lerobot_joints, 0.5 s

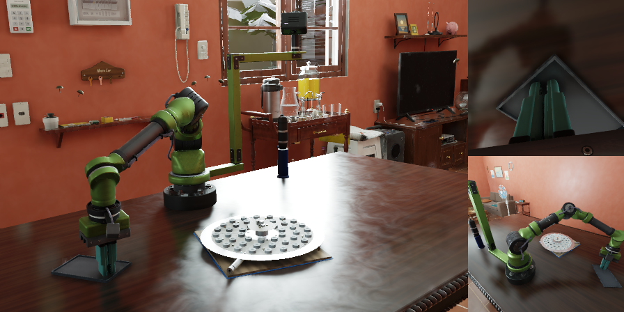R joints 26 63 -48 70 15 82 86, 311 -418 777, -13 1 -99, -4 -100 0, 6. Camera 1256 -786 1228, -77 60 -21, 62 79 -3
{"j1.pos": 25.9, "j2.pos": 63.0, "j3.pos": -48.0, "j4.pos": 69.9, "j5.pos": 15.4, "j6.pos": 81.7, "j7.pos": 86.3, "grip.pos": 7}

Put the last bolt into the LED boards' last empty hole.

{"j1.pos": 14.5, "j2.pos": 50.4, "j3.pos": -51.3, "j4.pos": 87.3, "j5.pos": 24.6, "j6.pos": 67.9, "j7.pos": 85.8, "grip.pos": 0}
